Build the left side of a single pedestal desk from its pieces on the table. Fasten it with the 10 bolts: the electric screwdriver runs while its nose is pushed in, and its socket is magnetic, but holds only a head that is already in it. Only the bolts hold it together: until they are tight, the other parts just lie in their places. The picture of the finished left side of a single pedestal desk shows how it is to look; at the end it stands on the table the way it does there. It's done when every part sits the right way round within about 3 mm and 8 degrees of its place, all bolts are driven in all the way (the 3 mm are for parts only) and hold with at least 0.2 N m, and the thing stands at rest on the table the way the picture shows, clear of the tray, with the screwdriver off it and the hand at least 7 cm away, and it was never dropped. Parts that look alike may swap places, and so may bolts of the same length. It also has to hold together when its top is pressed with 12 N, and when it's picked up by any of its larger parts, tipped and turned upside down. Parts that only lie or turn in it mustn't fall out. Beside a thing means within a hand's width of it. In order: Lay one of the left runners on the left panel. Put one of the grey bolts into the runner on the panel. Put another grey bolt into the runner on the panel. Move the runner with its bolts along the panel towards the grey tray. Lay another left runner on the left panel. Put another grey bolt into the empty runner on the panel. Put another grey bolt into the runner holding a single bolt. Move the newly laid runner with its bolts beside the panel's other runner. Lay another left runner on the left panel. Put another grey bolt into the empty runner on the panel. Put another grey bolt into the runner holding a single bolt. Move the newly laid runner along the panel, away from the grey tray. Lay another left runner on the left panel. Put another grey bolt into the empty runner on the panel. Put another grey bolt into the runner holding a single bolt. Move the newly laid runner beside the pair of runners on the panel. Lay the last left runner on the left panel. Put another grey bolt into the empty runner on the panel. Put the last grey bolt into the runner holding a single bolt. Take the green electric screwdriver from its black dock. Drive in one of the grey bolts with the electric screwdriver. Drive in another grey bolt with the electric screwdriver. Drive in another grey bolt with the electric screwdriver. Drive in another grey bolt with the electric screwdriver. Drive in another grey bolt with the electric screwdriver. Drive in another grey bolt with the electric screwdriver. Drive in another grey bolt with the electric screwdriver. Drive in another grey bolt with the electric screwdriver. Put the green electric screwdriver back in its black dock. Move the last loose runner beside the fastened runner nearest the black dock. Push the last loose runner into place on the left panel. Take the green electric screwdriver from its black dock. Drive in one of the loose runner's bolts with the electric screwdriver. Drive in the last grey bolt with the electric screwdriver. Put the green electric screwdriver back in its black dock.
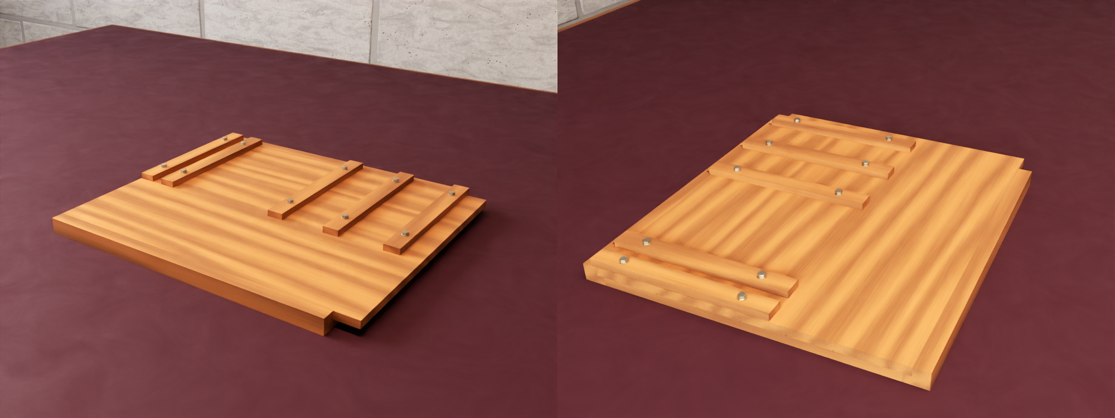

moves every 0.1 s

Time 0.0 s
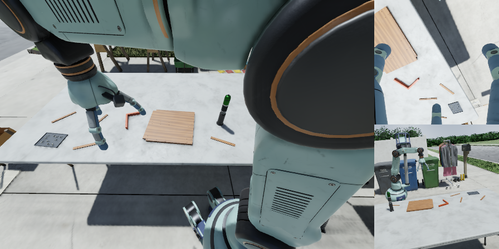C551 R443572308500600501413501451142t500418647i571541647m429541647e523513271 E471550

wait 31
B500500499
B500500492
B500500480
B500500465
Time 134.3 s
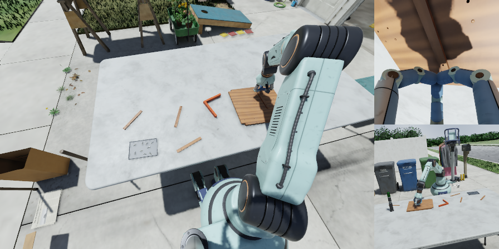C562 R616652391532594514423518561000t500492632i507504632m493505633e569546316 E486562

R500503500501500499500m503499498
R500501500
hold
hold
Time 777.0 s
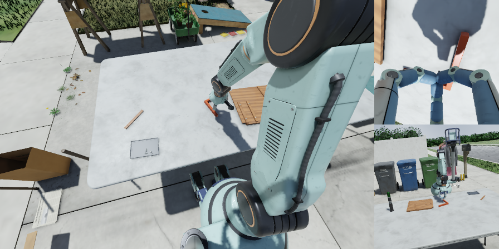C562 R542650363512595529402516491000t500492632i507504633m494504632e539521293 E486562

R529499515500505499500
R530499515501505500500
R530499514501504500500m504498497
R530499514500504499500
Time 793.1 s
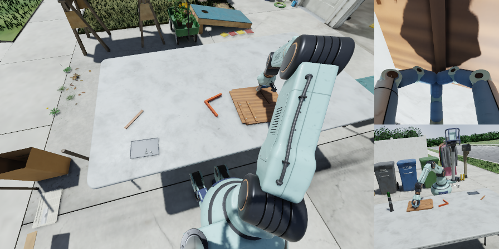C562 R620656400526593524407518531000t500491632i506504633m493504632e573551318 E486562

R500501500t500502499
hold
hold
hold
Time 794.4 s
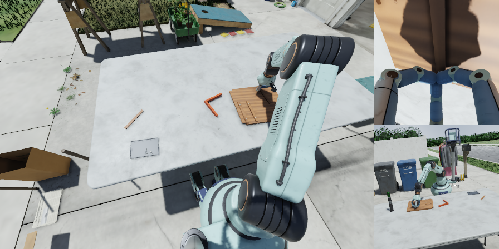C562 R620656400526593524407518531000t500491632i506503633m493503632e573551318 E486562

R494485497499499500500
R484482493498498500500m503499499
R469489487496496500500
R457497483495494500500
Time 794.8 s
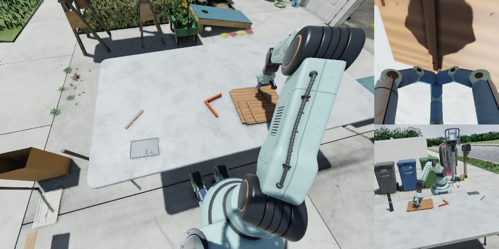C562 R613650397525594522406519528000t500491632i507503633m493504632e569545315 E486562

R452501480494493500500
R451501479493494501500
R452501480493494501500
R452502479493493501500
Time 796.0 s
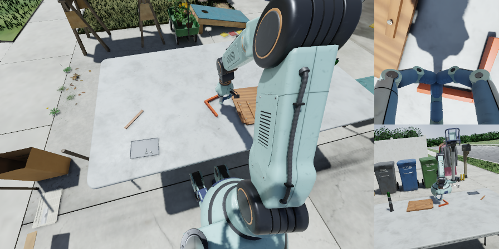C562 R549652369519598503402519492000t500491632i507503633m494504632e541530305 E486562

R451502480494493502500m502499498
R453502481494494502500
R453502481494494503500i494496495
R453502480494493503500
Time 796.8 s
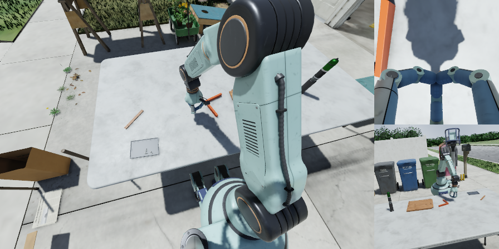C562 R506653351514599490405510469000t500491632i506503633m493504632e524531301 E486562

R452502481494493503500
R452502480494494504500
R453502480495494504500
R452502479495493504500
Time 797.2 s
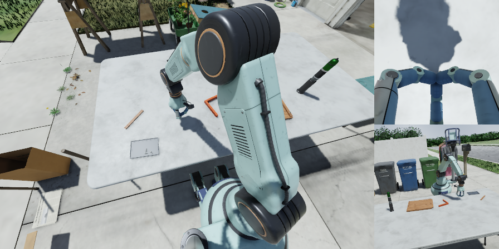C562 R485654342511598483409503459000t500491632i506503633m493504632e515534300 E486562

R451501479494493504500
R453501480494493504500
R452501481495493504500i495497495
R452501481495494504500
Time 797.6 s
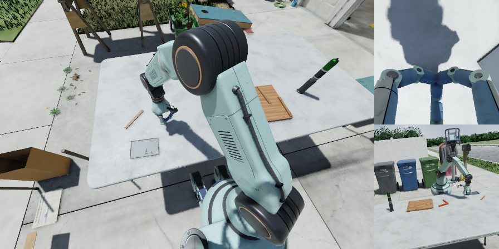C562 R463654333508597476414495449000t500491632i506503632m493504632e505539299 E486562

R452502480495494504500m503498498
R453502480495494504500t500503498
R455503481495494504500i496497497
R462506484496495504500
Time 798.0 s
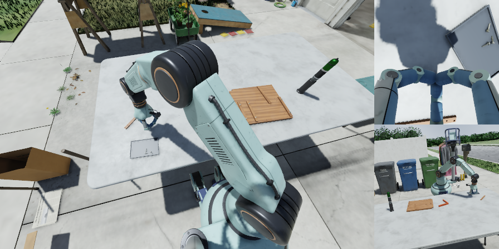C562 R443655324506595470419487442000t500491633i505503631m493504633e495547297 E486562

R477513490498497503500
R491518497m504497498
R498515501
R500510502i497498497m504497497
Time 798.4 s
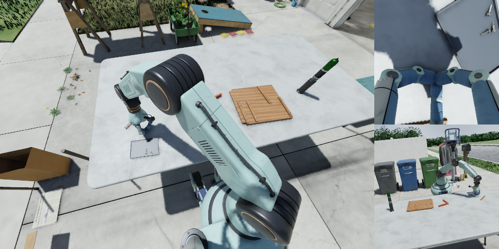C562 R436661321505595468421484440000t500491633i505503632m493504633e490553298 E486562

R500507503
R500505502i497498498
R500502501
hold
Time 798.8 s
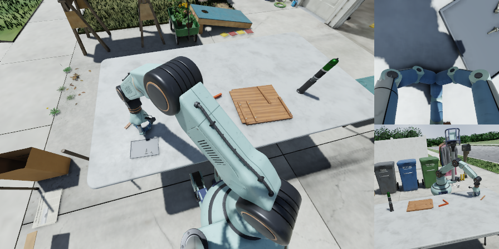C562 R436663322505595468421484440000t500491633i506503632m493504633e490554299 E486562

hold
hold
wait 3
Ri497499498
Rt500508494i491495493m510493491
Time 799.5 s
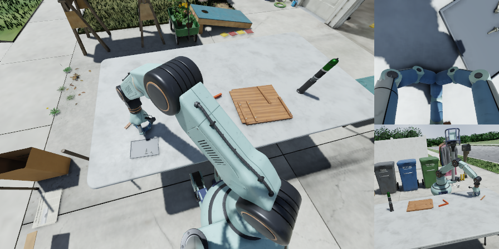C562 R436663322505595468421484440000t500491633i506503632m493504633e490554299 E486562

Rt500514488i484491485m517489483
Rt500517485i480489480m521487477
Ri481489481m521487478
Rt500509494i490494492m511493491
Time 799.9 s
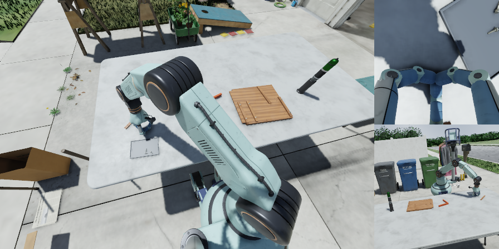C562 R436663322505595468421484440000t500491633i505502631m492503633e490554299 E486562

Rt500499500i500500501m500501500
Rt500497500i503502501m498502500
hold
Rt500499500i503502500m498501500
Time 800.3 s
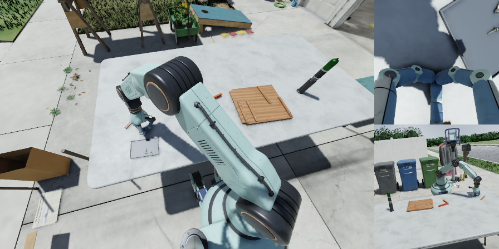C562 R436663322505595468421484440004t500488633i507504632m491505633e490554299 E486562

Ri503502501
Rt500498500i504502501m498501500
Ri503502501
hold
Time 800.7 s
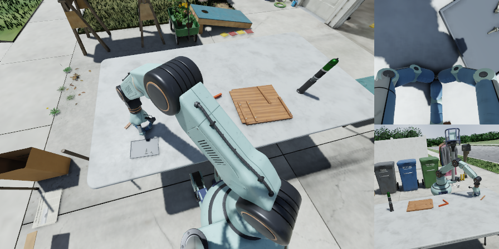C562 R436663322505595468421484440009t500487633i511506633m489506633e490554299 E486562

Rm499501500
R498497501t500499500i502501500m498501500
R497491503
R495487506
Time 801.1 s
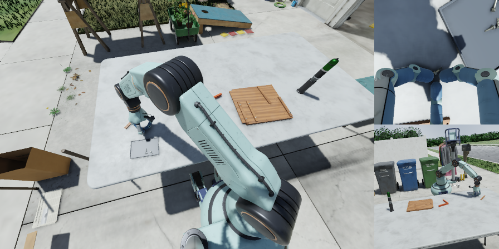C562 R435661323505595468421484440012t500486633i512507633m488507633e490554299 E486562

R494486507
R495490506
hold
hold
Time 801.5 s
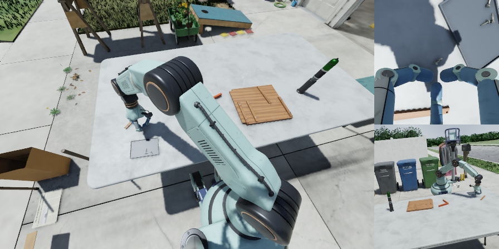C562 R434657325505595468421484440013t500486633i513507633m487507633e490554299 E486562

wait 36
R500501499
R502504497
R505507495499500500500
R506510493
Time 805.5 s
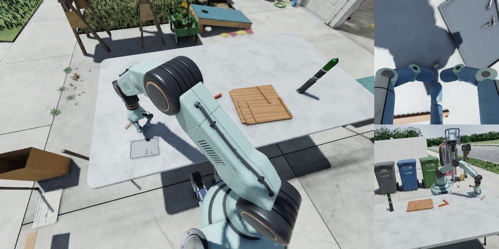C562 R435659324505595468421484440013t500486633i513507633m487507633e490554299 E486562

R506512492
R503511495
R502508498
hold
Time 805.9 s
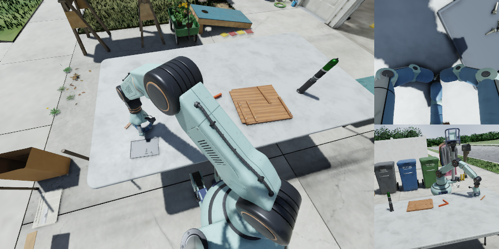C562 R436663321505594467421483441012t500486633i513507633m488507633e490554299 E486562

hold
Rt500499500
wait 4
Rt500501501i498499500m502499501
Rt500504500i495498500m504498500
Rt500505500m504497500
R500502500t500505500i495497500m504497500
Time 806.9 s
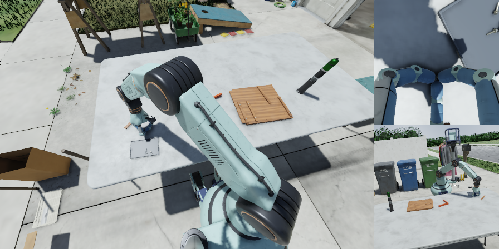C562 R436664322505594468421483441005t500489632i509506633m491506632e490554299 E486562

Rt500504500i495497499m504497500
Rt500499500m499500500
R500502499t500501498i498499498m503498497
Rt500503497i497498497m505497496
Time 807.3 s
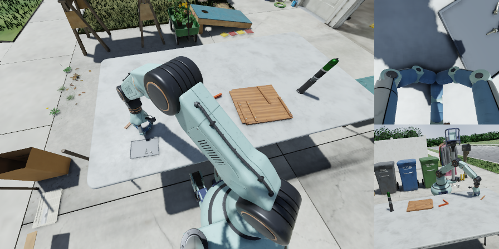C562 R436664322505594467421483441002t500490632i506504632m492505633e490554299 E486562

hold
R500502500i498499499
Rm504497497
Rm504496497
hold
hold
Ri499500500
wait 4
Rm504495496
hold
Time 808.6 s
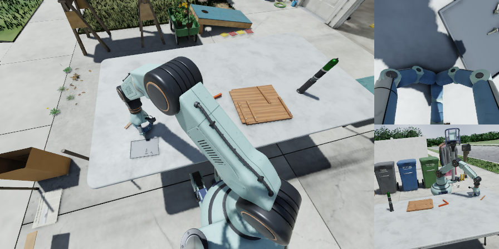C562 R436664322505594467421483441001t500491632i506504631m493505632e490554299 E486562

Ri499500501
R500500499
R500499499
R500498500
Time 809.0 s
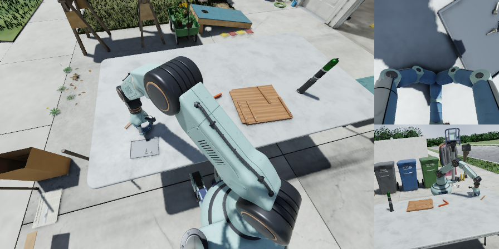C562 R436663321505594467421483441001t500491632i506504632m492503632e490554299 E486562

R500496500501500500500t500504498
R501493497506500501500
R501492494513500502500i499499499
R502494491520500502500i496497497m504499499
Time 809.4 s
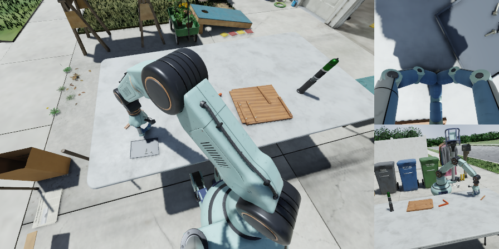C562 R437661320503598481422490439000t500492632i506504632m493503631e491548295 E486562

R503497489524500503500
R499501503493500500500m504499498
hold
hold
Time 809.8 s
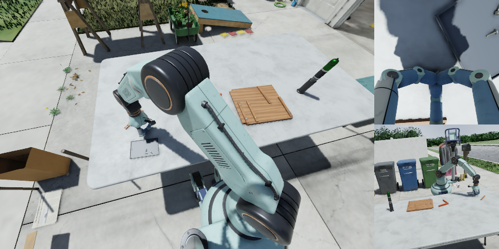C562 R437661320503598479422489439000t500492632i506504632m494503631e492546293 E486562

hold
hold
hold
hold
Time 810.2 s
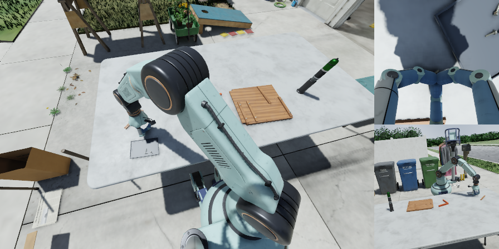C562 R437661320503598479422489439000t500492632i506504632m494503631e492546294 E486562

hold
Ri495497496
Rt500508495i489494491m510495492
Rt500512491i484491485m516492486
Rt500510493i487492488m513493489
Rt500503498i495497495m506497496
Rt500497501i502501500m498502501
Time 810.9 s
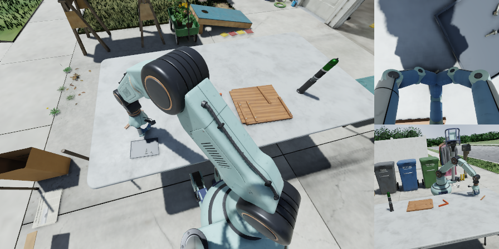C562 R437661320503598479422489439000t500493631i506503632m494503631e492547294 E486562

Rt500496501i504502501m497503501
hold
Rt500497501i503502501m497502501
Rt500497500i503502500
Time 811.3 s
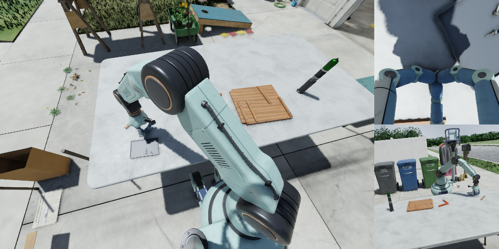C562 R437661320503598479422489439006t500489633i510506633m490506632e492547294 E486562

Rm498501500
Rt500499500
Rt500498500i502501500m498501500
R498497502498500499500
R496492505496500499500t500499500
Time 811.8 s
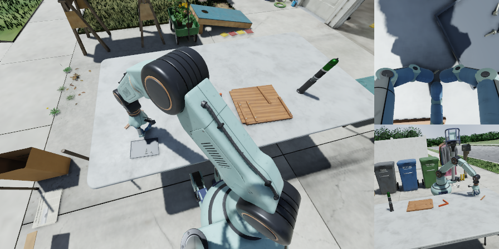C562 R436660321503597478422489439012t500486632i512507632m488507633e491547295 E486562

R494491509493500499500
R493492510491499499500
R495496507493499499500
hold
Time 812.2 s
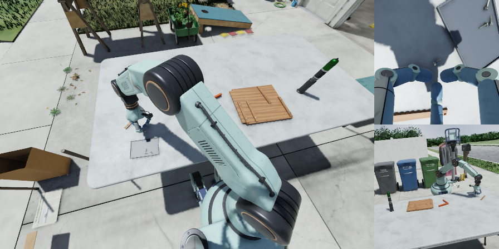C562 R434657324505594468422484440013t500486632i513507633m488507633e490553298 E486562

hold
R500500500
hold
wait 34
R502502498
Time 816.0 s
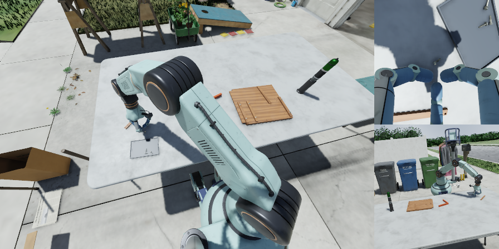C562 R434657324505594467422483440013t500486632i513507633m488507633e490554298 E486562

R504505496
R506508494501501500500
R507512493
R505512494500501500500
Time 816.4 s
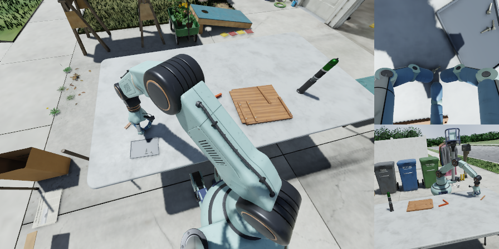C562 R436661322505595468421484441013t500486632i513507633m488507633e490552298 E486562

R503510497
R501506499
hold
R500501500
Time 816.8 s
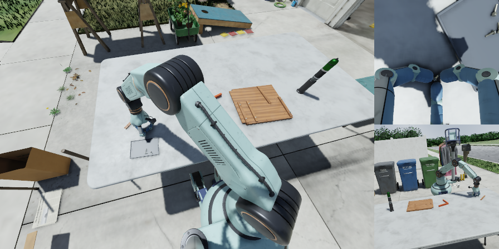C562 R437663321505595468421484441012t500486632i513507633m488507632e490553298 E486562

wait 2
Rt500500501
Rm499500501
hold
Rt500503501i497498500m502498501
Rt500505500i496497500m504497500
Rt500505500i496497500m504497500
Rt500505500i496497500m504497500
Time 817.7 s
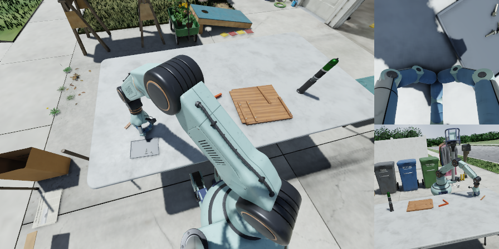C562 R437664321505595468421484441003t500491633i509505633m491505633e490553298 E486562

Rt500505500i495498500m504497500
R500501500t500499500i495498500m499500500
Rt500501498i498499498m502498497
Rt500504496i497498496m505497495
